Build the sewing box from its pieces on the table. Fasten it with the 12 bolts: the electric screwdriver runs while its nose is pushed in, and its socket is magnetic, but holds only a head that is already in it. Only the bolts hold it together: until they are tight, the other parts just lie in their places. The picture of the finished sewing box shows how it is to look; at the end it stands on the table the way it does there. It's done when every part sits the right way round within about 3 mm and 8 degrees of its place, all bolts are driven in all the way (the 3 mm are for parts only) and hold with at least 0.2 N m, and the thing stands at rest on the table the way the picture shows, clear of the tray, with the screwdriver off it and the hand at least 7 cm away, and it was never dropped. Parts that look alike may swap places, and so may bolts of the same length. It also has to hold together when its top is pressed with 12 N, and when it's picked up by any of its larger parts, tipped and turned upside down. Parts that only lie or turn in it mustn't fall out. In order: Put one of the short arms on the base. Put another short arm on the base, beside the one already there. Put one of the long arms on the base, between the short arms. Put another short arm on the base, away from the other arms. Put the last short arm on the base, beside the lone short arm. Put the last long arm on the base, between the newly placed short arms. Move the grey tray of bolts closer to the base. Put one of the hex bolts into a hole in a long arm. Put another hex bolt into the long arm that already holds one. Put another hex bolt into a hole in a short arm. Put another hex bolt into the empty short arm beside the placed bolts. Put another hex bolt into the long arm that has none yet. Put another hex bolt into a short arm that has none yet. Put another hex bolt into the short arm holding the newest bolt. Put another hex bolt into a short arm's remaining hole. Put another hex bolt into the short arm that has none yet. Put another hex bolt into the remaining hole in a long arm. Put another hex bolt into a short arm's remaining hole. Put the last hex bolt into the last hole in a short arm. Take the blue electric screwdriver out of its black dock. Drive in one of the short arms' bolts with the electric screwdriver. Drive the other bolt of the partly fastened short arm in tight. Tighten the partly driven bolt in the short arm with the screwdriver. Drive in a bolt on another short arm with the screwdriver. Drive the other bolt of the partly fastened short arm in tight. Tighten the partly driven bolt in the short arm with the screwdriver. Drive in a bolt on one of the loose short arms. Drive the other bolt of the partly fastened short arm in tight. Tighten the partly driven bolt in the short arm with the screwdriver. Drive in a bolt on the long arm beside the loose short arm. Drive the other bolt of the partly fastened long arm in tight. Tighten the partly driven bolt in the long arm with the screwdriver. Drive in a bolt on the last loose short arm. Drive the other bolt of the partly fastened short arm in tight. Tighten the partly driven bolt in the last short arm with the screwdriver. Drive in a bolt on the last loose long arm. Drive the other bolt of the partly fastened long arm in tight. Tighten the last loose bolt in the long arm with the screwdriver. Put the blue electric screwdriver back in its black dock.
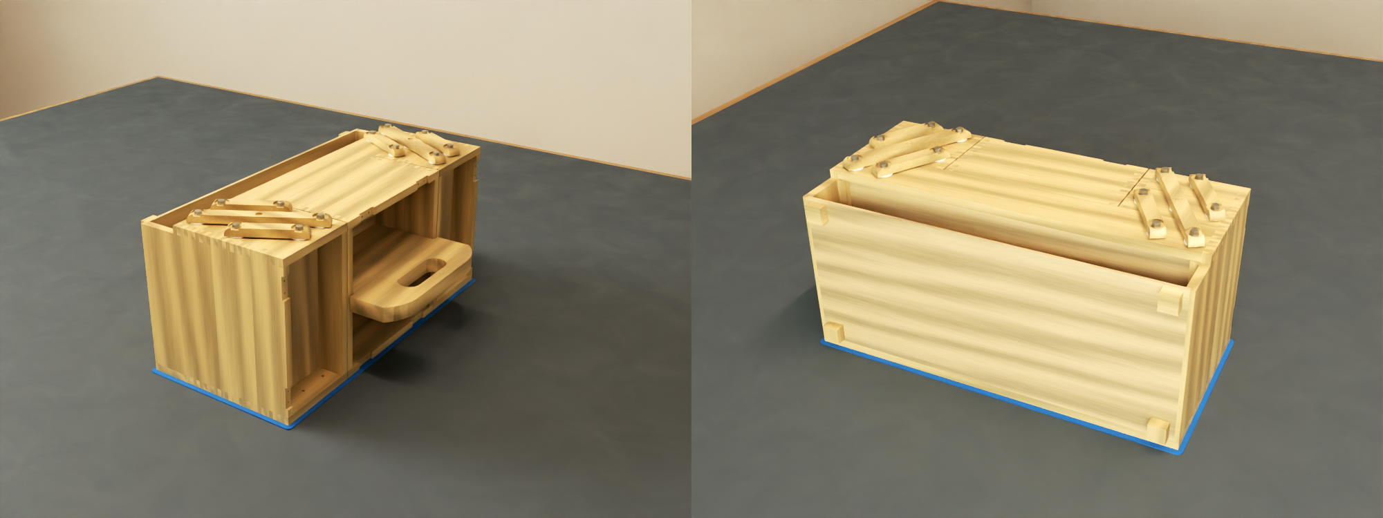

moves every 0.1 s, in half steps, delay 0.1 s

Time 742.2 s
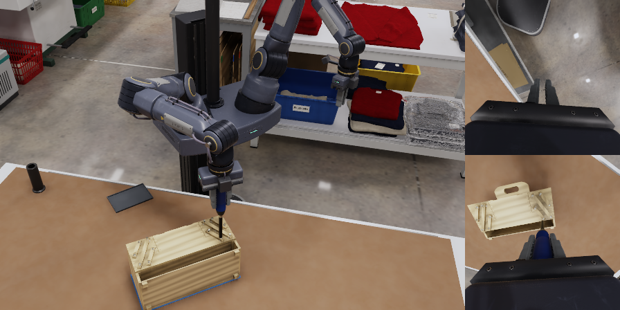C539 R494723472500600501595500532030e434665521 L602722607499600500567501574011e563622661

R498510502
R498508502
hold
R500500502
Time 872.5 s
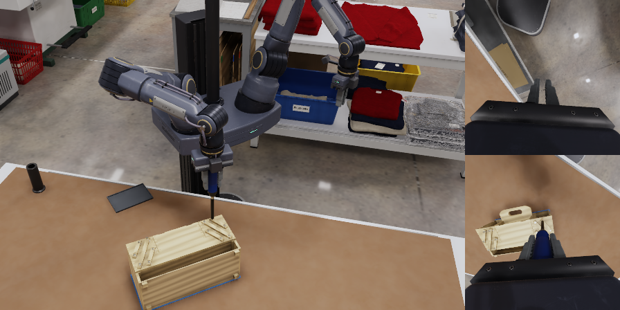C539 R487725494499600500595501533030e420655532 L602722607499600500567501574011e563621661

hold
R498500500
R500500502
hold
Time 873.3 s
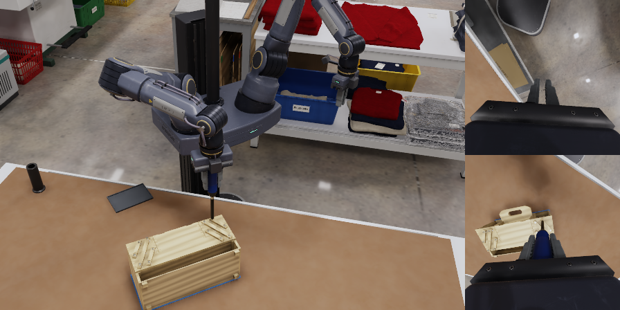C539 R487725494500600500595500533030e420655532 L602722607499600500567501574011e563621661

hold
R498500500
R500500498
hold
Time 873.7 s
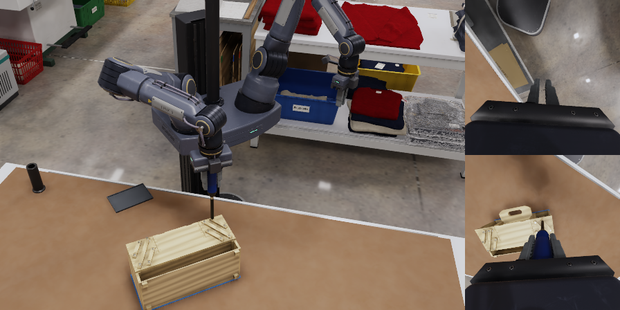C539 R487725494500600501595500533030e420656532 L602722607499600500567501574011e563621661

R500500500
R500500502
hold
R499500504
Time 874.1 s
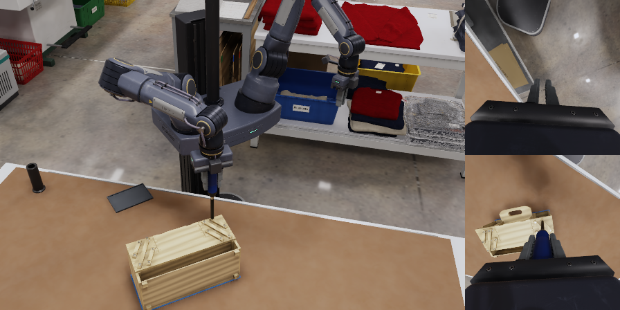C539 R487725494499600501595500533030e420656532 L602722607499600500567501574011e563621661

R499500506
R497500506
R495498503
R494498501
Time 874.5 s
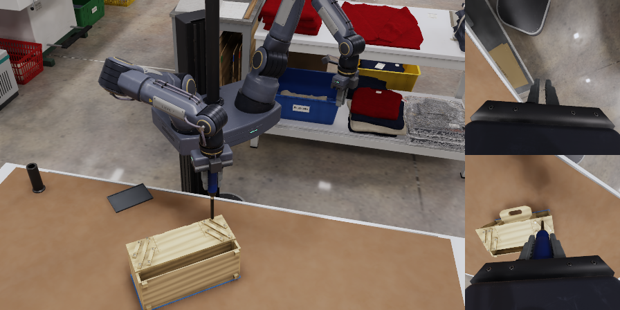C539 R487725494500600500595500533030e419655532 L602722607499600500567501574011e563621661

R496498497
hold
R500500498
hold
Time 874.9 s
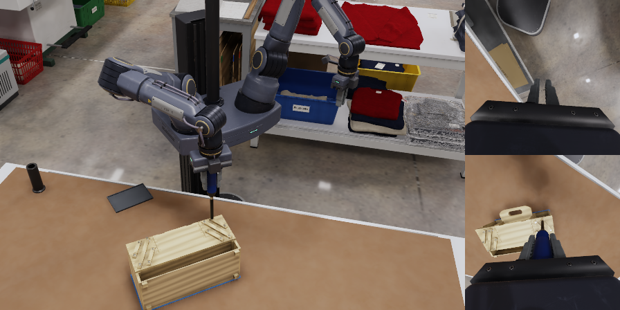C539 R487725493500600501595500533030e420655532 L602722607499600500567501574011e563621661

hold
hold
hold
R498498502
R499498504
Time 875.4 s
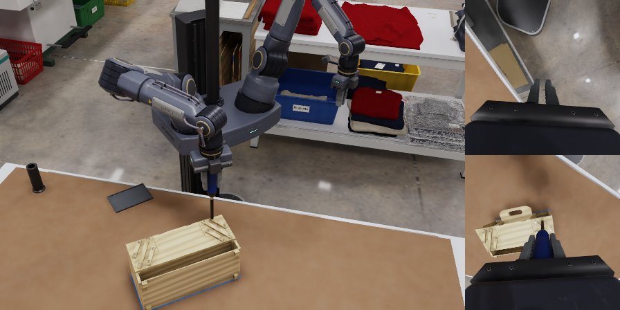C539 R487725493500600501595500533030e420656532 L602722607499600500567501574011e563621661

hold
R499498504
hold
R498498502
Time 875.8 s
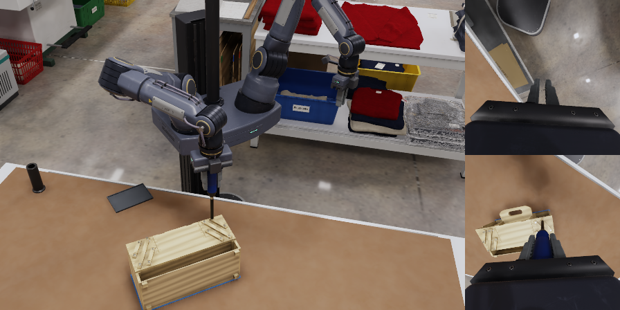C539 R487725494500600500595500533030e420655532 L602722607499600500567501574011e563621661

hold
R500498500
hold
R502498502
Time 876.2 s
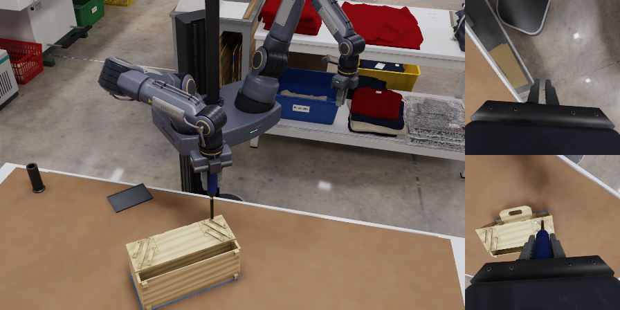C539 R487725493500600501595500533030e420655532 L602722607499600500567501574011e563621661

hold
R501498504
R499498504
R497498506
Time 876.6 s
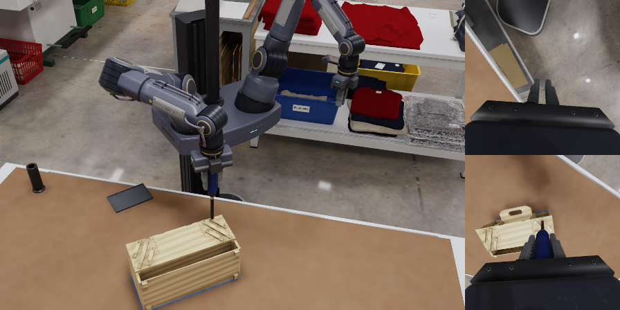C539 R487725494499600500595501532030e420655532 L602722607499600500567501574011e563621661

hold
R496500501
hold
R496500497
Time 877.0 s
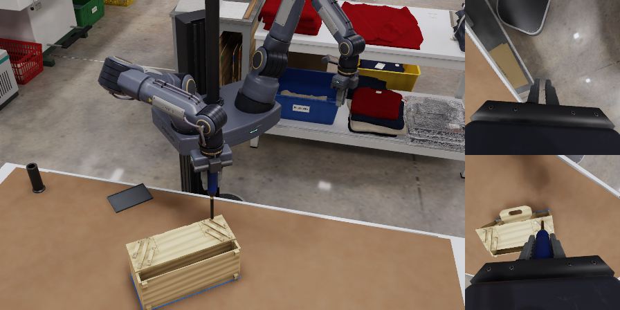C539 R487725494500600500595500533030e420655532 L602722607499600500567501574011e563621661

R498500498
R502498498e503508494
R504498501
R504498503
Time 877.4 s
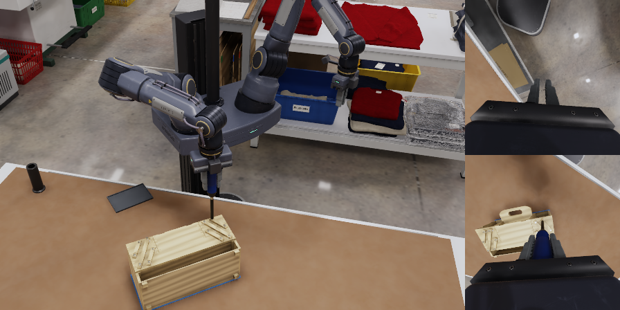C539 R487725493499600501595500533030e420656531 L602722607499600500567501574011e563622661

R503500505
R501500506
R499498506
hold
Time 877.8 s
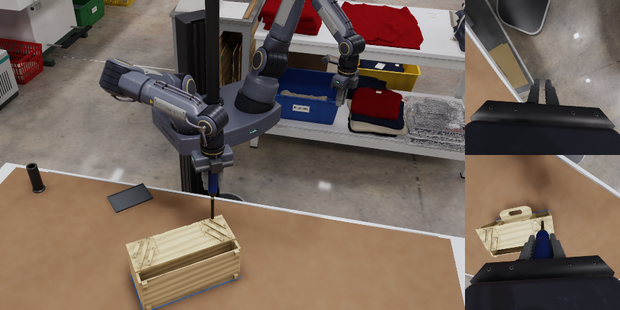C539 R487725494499600500595501532030e420656532 L602722607499600500567501574011e563622661

hold
hold
hold
hold
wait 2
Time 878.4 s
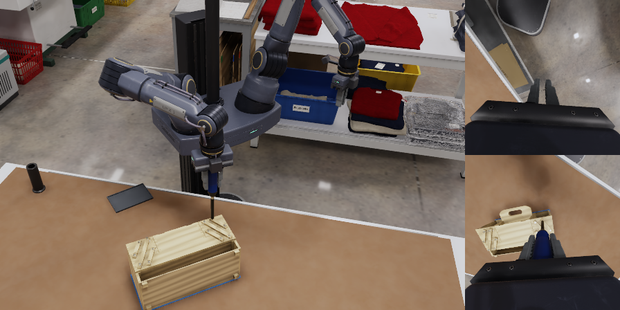C539 R487725494499600500595501533030e420655532 L602722607499600500567501574011e563622661

hold
hold
hold
hold
R500502502
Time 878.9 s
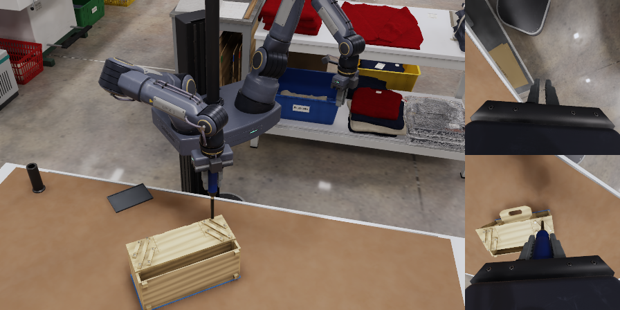C539 R487725494499600500595501533030e420655532 L602722607499600500567501574011e563622661

R498506500
R498508500
R498510500
hold
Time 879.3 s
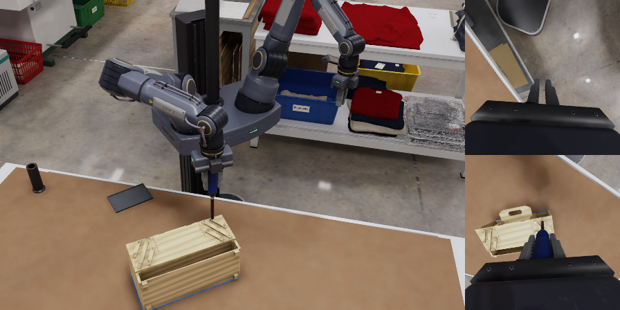C539 R487726494499600500595501533030e420656531 L602722607499600500567501574011e563622661

R498508502
hold
hold
hold
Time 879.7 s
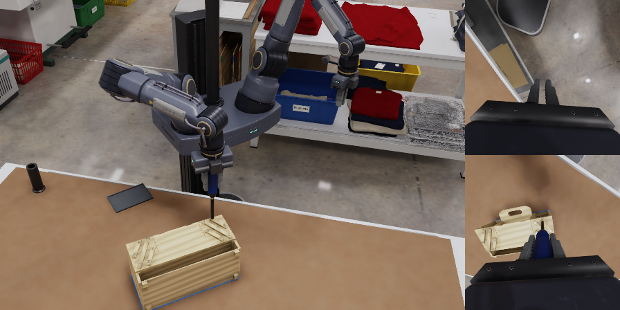C539 R487726494499600500595501533030e420656531 L602722607499600500567501574011e563622661

hold
hold
R498508502
hold
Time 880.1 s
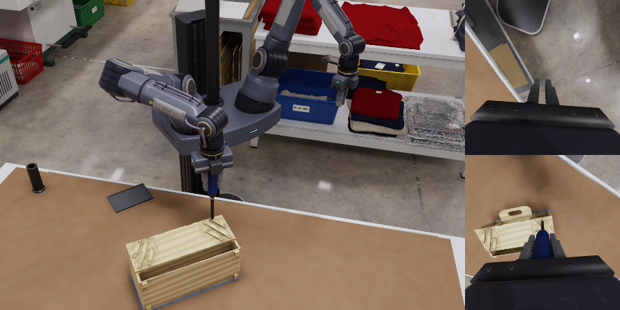C539 R487726494499600500595501533030e420656531 L602722607499600500567501574011e563622661

R498508500
hold
hold
hold
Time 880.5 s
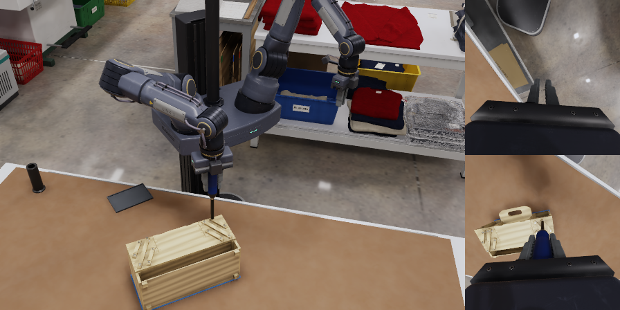C539 R487726494499600501595501533030e420656531 L602722607499600500567501574011e563622661

R498506502
hold
hold
hold
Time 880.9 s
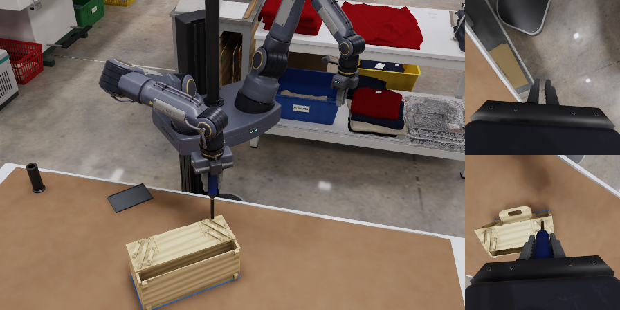C539 R487726494499600501595501533030e420656531 L602722607499600500567501574011e563622661

R498508502
hold
hold
hold
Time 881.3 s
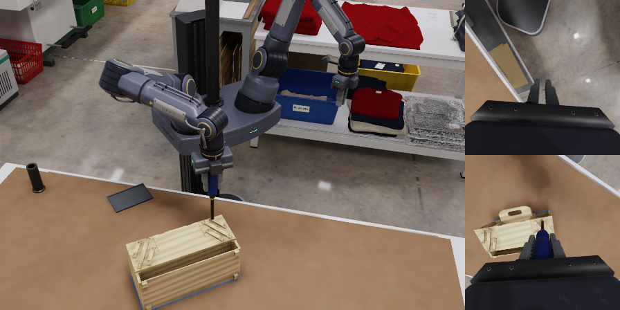C539 R487726494499600500595501533030e420656531 L602722607499600500567501574011e563622661

hold
hold
hold
R498508502
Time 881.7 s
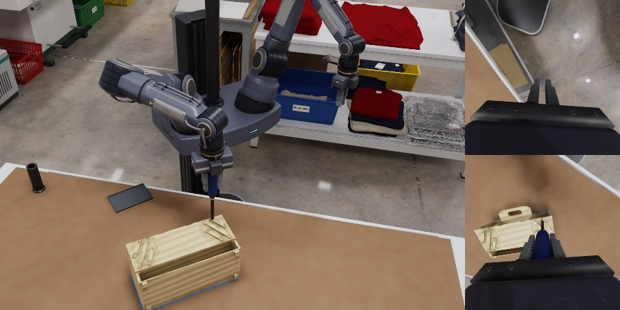C539 R487727494499600501595501533030e420656531 L602722607499600500567501574011e563622661

hold
hold
hold
hold
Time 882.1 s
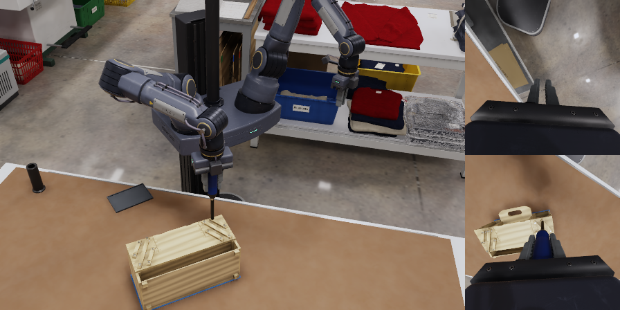C539 R487727494499600500595501533030e420656531 L602722607499600500567501574011e563622661

hold
R498508502
hold
hold
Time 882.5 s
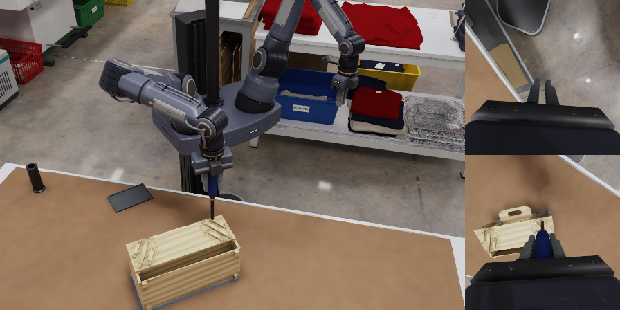C539 R487727494499600500595501533030e420656531 L602722607499600500567501574011e563622661

hold
hold
R498508502
hold
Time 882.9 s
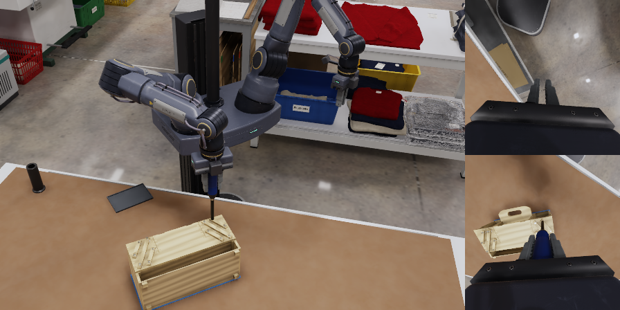C539 R487727494499600500595501533030e420656531 L602722607499600500567501574011e563622661

hold
R498508502
hold
hold
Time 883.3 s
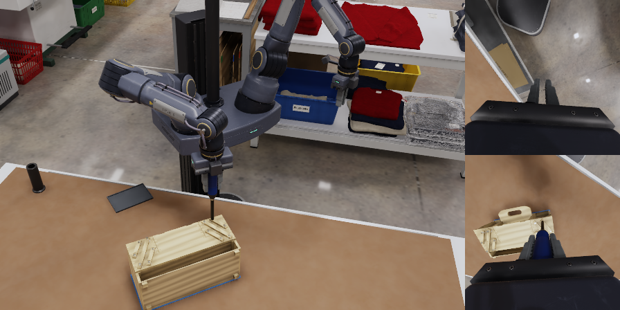C539 R487727494499600500594501533030e420656531 L602722607499600500567501574011e563622661

hold
R498510502
hold
hold
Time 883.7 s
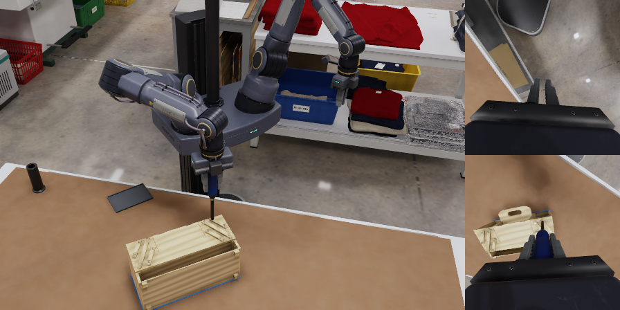C539 R487727494499600500595501533030e420656531 L602722607499600500567501574011e563622661

hold
hold
hold
R498508502
